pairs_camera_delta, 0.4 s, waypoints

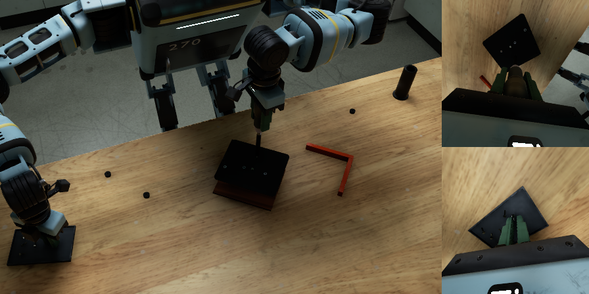R -408 226 1129, 0 64 77, 94 27 -22, 9. L 92 -64 1095, 1 64 77, -43 -69 58, 35. Camera 1022, -1 -64 -77

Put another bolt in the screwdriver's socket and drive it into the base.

R: position x=+0 y=+0 z=+0 grip=-9 | L: position x=+0 y=-1 z=-1 rotation rx=+0.4 ry=+0.0 rz=+0.7 grip=-35
